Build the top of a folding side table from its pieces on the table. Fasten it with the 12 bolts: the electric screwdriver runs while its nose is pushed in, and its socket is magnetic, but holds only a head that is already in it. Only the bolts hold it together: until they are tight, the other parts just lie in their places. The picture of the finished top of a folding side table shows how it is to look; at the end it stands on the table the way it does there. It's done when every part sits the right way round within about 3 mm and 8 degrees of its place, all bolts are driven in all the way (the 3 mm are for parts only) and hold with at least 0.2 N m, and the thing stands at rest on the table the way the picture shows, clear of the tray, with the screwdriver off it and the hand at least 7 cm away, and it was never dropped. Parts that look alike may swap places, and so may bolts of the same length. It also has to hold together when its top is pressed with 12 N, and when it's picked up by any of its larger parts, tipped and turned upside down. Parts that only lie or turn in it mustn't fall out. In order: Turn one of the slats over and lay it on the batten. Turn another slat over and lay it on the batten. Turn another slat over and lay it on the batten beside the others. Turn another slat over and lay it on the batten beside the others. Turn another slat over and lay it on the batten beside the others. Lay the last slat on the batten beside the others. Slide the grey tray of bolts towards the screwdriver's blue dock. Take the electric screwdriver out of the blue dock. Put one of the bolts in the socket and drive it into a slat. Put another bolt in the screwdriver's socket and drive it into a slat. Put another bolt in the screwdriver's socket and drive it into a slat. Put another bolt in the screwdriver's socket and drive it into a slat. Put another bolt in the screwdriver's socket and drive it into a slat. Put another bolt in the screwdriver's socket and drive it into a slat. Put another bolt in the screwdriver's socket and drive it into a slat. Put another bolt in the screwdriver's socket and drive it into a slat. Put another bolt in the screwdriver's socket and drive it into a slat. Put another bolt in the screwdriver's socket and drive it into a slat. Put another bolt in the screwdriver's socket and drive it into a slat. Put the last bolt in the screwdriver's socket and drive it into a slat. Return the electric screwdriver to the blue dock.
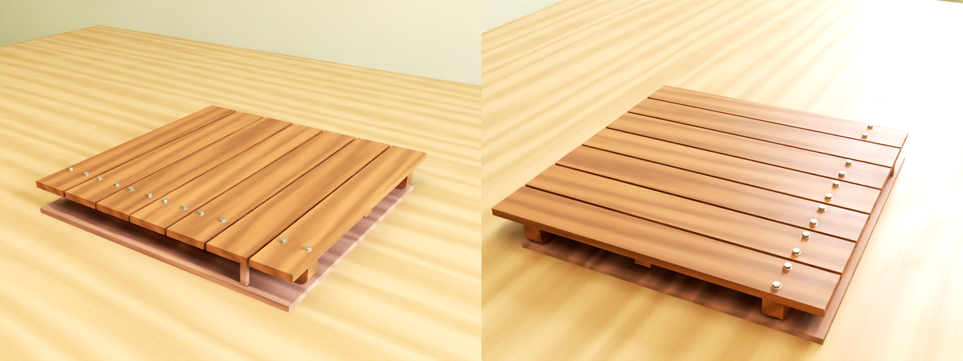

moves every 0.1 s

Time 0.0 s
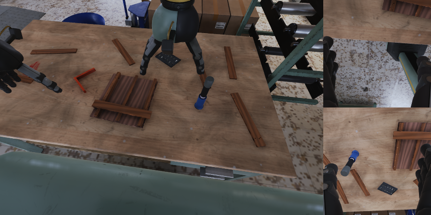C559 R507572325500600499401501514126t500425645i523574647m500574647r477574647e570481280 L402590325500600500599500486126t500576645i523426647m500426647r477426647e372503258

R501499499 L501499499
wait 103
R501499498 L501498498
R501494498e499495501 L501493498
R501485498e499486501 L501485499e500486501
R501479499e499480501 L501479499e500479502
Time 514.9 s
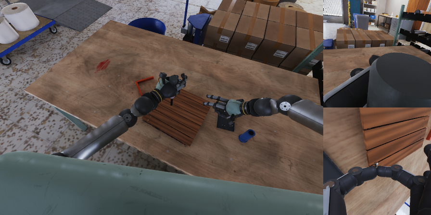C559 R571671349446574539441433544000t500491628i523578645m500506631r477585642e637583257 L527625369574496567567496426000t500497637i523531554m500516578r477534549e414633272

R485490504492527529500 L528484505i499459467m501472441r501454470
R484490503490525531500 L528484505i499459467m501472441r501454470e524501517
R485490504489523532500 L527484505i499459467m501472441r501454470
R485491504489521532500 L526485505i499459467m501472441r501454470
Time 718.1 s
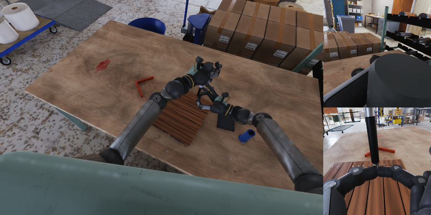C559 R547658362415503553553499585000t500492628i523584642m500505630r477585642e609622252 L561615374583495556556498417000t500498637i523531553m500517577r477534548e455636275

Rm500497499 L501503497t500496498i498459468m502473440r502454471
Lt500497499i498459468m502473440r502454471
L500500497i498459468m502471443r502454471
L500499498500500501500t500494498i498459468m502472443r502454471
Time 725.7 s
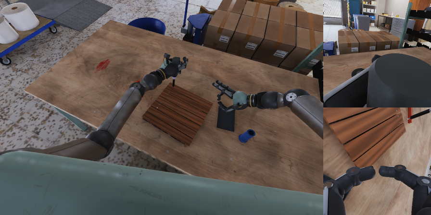C559 R577666360434564538462427557004t500488629i523603629m500510630r477600632e630595259 L530635408575495566565498424000t500501639i523531553m500517577r477534548e444630290

R519506503513474471500 L488518511t500491497i498459468m502472440r502454471
R520506503511472472500 L494518503t500490496i498459468m502474441r502454471
R519506502509471473500 L498513499t500489495i498459468m502472443r502454471
R519506503509469473500 L499508499t500488495i498459468m502472440r502454471
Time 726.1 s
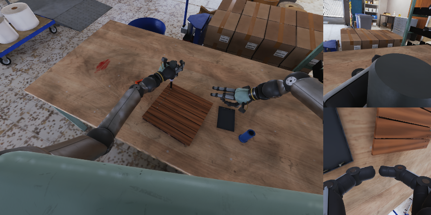C559 R587670361451583526418446519004t500488629i523603629m500510630r477600632e629587270 L528643410575495566566498425000t500501638i523531553m500517577r477534548e444629292

R518507503506468475500 L500503499t500487494i498459468m502471443r502454471
R518506503504467477500 L500502499t500487494i498459468m502472443r502454471
R518506503502466478500 L499501499t500486494i498459468m502473443r502454471
R518507503501465479500 L499501499t500486494i498459468m502474441r502454471
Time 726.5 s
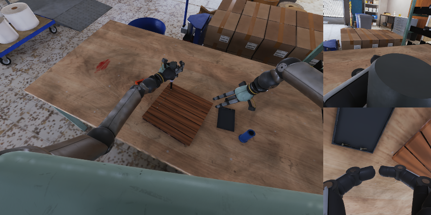C559 R596674363472595511407476471004t500488629i523603629m500510630r477600632e623581283 L528644410574495567567498425000t500499638i523531553m500517577r477534548e445629292

R517507503499465481500 L500500499t500486494i498459468m502472443r502454471
R517508502496466483500 L502499500t500488495i498459468m502473443r502454471
R513513502496472486500 L499499500t500487494i498459468m502474441r502454471
R509521502496479490500 L495499499i498459468m502472443r502454471
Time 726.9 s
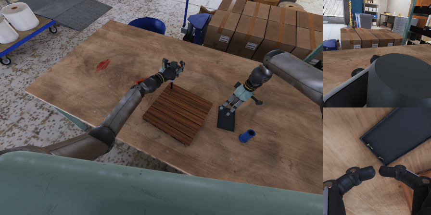C559 R603679364492600499427493432004t500488629i523603629m500510630r477600632e612577296 L528644410574496567567498425000t500499638i523531553m500517577r477534548e446628293

R505524500498488494500 L496499497t500486493i498459468m502473443r502454471
R500521499 L501499495t500485493i498459468m502474441r502454471
R499515498500499499500 L502499498i498459468m502472443r502454471
R498509498 L501499502t500485493i498459468m502473443r502454471
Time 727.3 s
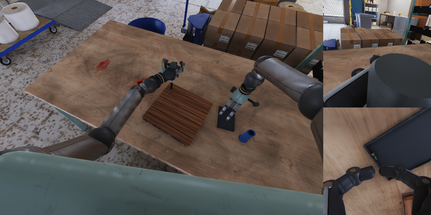C559 R605688364496600496432494427004t500488629i523603629m500510630r477600632e604581301 L528644410575496567567498425000t500498637i523531553m500517577r477534548e445629292

R499504498 L498499502t500494497i498459468m502474441r502454471
L496499497t500496499i498459468m502474441r502454471
L498497496t500497499i498459468m502474441r502454471
L502497497i498459468m502472443r502454471
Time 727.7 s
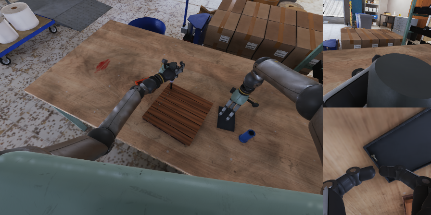C559 R605689364496600496432495427004t500488629i523603629m500510630r477600632e603582301 L528645410574495567567498425000t500502639i523531553m500517577r477534548e445629292

L503498499500500500500i498459468m502472440r502454471
L499500500t500492497i498459468m502473441r502454471
Lt500491496i498459468m502474441r502454471
Lt500490496i498459468m502471442r502454471
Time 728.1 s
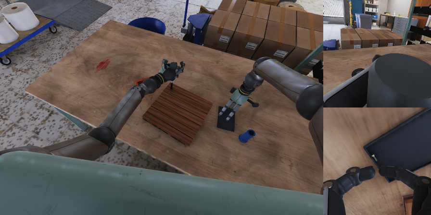C559 R605689364496600497432495427004t500488629i523603629m500510630r477600632e603582301 L528645410574495567567498425000t500502639i523531553m500517577r477534548e446629292

Lt500489496i498459468m502471442r502454471
Lt500488495i498459468m502472443r502454471
Lt500487495i498459468m502472443r502454471
Lt500487494i498459468m502470443r502454471
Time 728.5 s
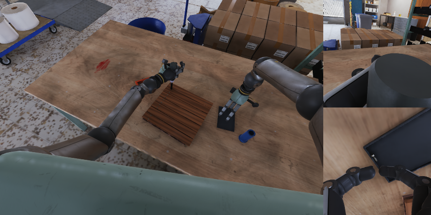C559 R605689364496600497432495427004t500488629i523603629m500510630r477600632e603582301 L528645410574495567567498425000t500500638i523531553m500517577r477534548e446629292

Lt500486494i498459468m502471442r502454471
Lt500486494i498459468m502472443r502454471
Lt500485493i498459468m502473443r502454471
Lt500485493i498459468m502473443r502454471
Lt500484492i498459468m502474441r502454471
Lt500484492i498459468m502474441r502454471
Lt500493497i498459468m502474441r502454471
Lt500496499i498459468m502474441r502454471
Lt500497499i498459468m502474441r502454471
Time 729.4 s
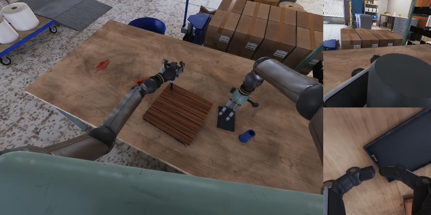C559 R605689364496600497432495427004t500488629i523603629m500510630r477600632e603582301 L528645410574495567567498425000t500500638i523531553m500517577r477534548e446629292

Lt500493497i498459468m502474441r502454471
Lt500491496i498459468m502471442r502454471
Lt500489496i498459468m502471442r502454471
Lt500488495i498459468m502472443r502454471
Lt500488495i498459468m502472443r502454471
Lt500487494i498459468m502470443r502454471
Lt500487494i498459468m502471442r502454471
Lt500486494i498459468m502472443r502454471
Lt500486494i498459468m502474441r502454471
Lt500485493i498459468m502472443r502454471
Lt500487494i498459468m502473443r502454471
Lt500487494i498459468m502474441r502454471
L499499499t500486494i498459468m502472443r502454471
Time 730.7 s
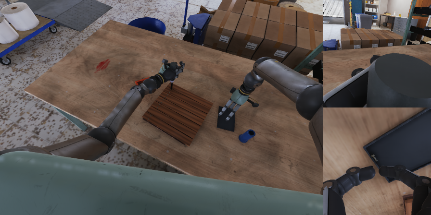C559 R605689364496600497432495427004t500488629i523603629m500510630r477600632e603582301 L528645410574495567567498425000t500499638i523531553m500517577r477534548e446629292

L499502499i498459468m502473443r502454471
L499505499t500485493i498459468m502474441r502454471
L499507499t500491496i498459468m502472443r502454471
L499509499t500495498i498459468m502472443r502454471
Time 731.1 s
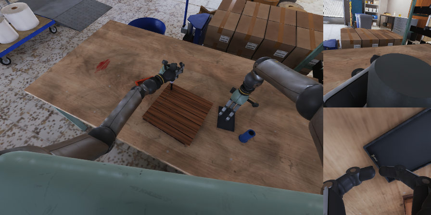C559 R605689364496600497432495427004t500488629i523603629m500510630r477600632e603582301 L528647410574495567567498425000t500499638i523531553m500517577r477534548e446628293

L499509499t500496498i498459468m502473443r502454471
L499507500t500493497i498459468m502474441r502454471
L499505500t500490496i498459468m502472443r502454471
L499505499i498459468m502472440r502454471
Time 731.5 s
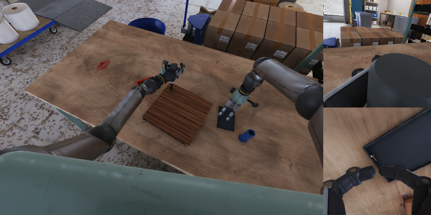C559 R605689364496600497432495427004t500488629i523603629m500510630r477600632e603582302 L529648411574497567567498425000t500501638i523531553m500517577r477534548e447628294

Lt500488495i498459468m502473441r502454471
Lt500488495i498459468m502472443r502454471
Lt500487494i498459468m502472440r502454471
R499499499 Lt500486494i498459468m502471443r502454471
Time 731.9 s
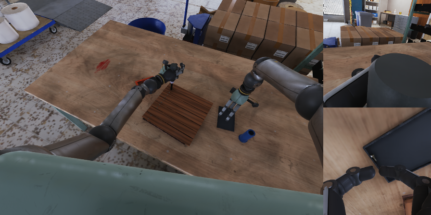C559 R605689364496600497432495427004t500488629i523603629m500510630r477600632e603582302 L529648411574497567567498426000t500500638i523531553m500517577r477534548e447628294

Lt500486494i498459468m502472443r502454471
Lt500485494i498459468m502473443r502454471
Lt500485493i498459468m502474441r502454471e508498502
Lt500487494i498459468m502472443r502454471
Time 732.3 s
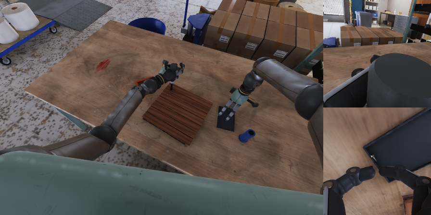C559 R605689364496600497432495427004t500488629i523603629m500510630r477600632e602582302 L529648411574497567567498426000t500499638i523531553m500517577r477534548e448628294

Lt500489495i498459468m502472443r502454471
Li498459468m502473443r502454471
Li498459468m502473443r502454471
Lt500488495i498459468m502473443r502454471
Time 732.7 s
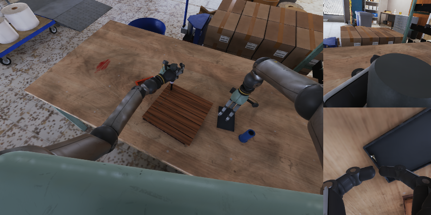C559 R605689364496600497432495427004t500488629i523603629m500510630r477600632e602582302 L529648411574497567567498426000t500499638i523531553m500517577r477534548e448628294

Lt500488494i498459468m502473443r502454471
Lt500487494i498459468m502473443r502454471
Li498459468m502473443r502454471
L498504498t500486494i498459468m502473443r502454471
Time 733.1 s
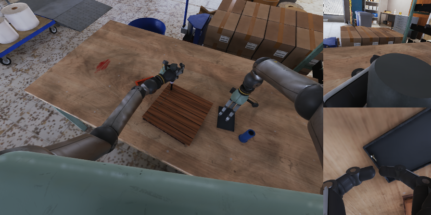C559 R605689364496600497432495427004t500488629i523603629m500510630r477600632e602582302 L529648411574497567567498426000t500499638i523531553m500517577r477534548e448628294

Lt500486493i498459468m502473443r502454471
Lt500485493i498459468m502473443r502454471
Li498459468m502473443r502454471
Lt500486493i498459468m502473443r502454471
